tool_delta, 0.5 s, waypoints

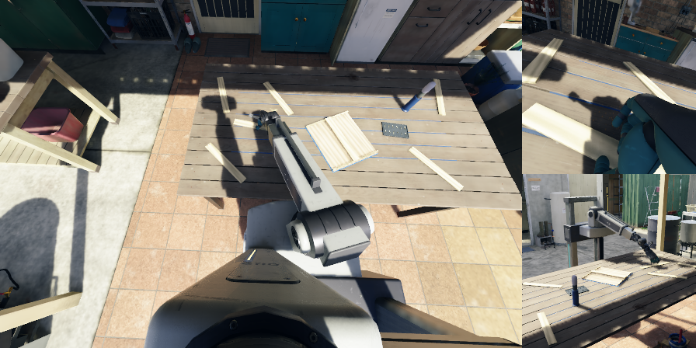R -19 858 655, -38 92 3, 23 6 97, 25, tips 16 18 107, 16 79 105, 6 36 87, -9 32 79, -18 32 70. Base. Camera 884, 0 93 36, 100 0 0

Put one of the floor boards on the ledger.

R494502516501500499500t499500500i500500500m500500499r500500500l500500501 B500500500
